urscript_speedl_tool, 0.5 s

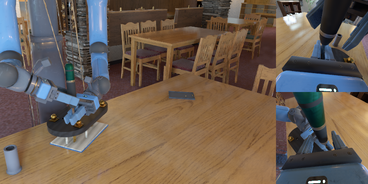R -219 362 802, 79 49 38, 46 -7 -88, 62. L -224 434 776, -38 25 -89, -91 6 40, 14. Base. Camera 573, 1 38 92, 100 -3 0

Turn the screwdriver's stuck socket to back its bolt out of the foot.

speedl(in_tool([0.000, 0.000, 0.000, 0.00, 0.00, 0.00]), a=5) # right
rq_move(87) # right
speedl(in_tool([0.000, 0.001, 0.000, 0.00, 0.01, 0.00]), a=5) # left
rq_move(182) # left
set_base([0.000, 0.000, 0.000])
